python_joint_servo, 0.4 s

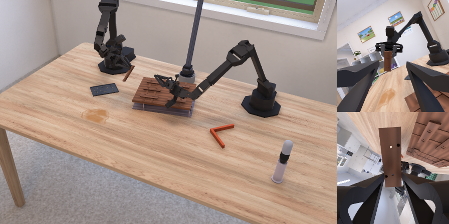R joints 20 2 110 77 62 44, 401 -162 240, 6 93 -36, -87 -13 -48, 30. L joints 43 31 100 131 71 6, 376 -20 212, -1 -97 26, -87 -12 -49, 48. Camera 1721 614 1085, -74 -31 -59, -42 91 4
right.servo_j([0.345, 0.040, 1.915, 1.352, 1.075, 0.773])
right.gripper.move(0.030)
left.servo_j([0.745, 0.537, 1.742, 2.279, 1.241, 0.113])
left.gripper.move(0.048)

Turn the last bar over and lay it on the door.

right.servo_j([0.531, 0.074, 1.900, 1.504, 0.987, 0.733])
right.gripper.move(0.020)
